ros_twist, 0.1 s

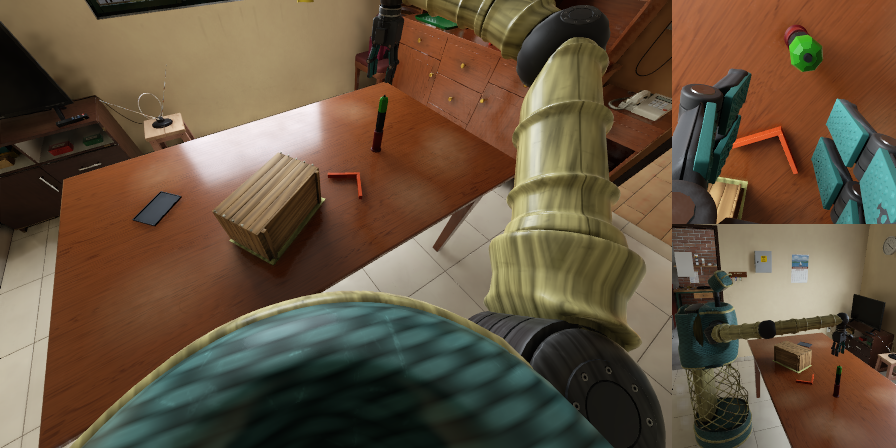R 940 -428 331, 0 1 -100, -77 -63 -1, 56. Base. Head -17 54. Camera 120 -22 677, 56 -17 -81, -28 -96 0

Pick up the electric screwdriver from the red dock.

twist: {linear: {x: 0.019, y: -0.056, z: -0.068}, angular: {x: 0.00, y: 0.00, z: 0.00}}
gripper: {position: 0.057}
cmd_vel: {linear: {x: 0.000, y: 0.000}, angular: {z: 0.00}}
head: {pan: 0.00, tilt: 0.00}
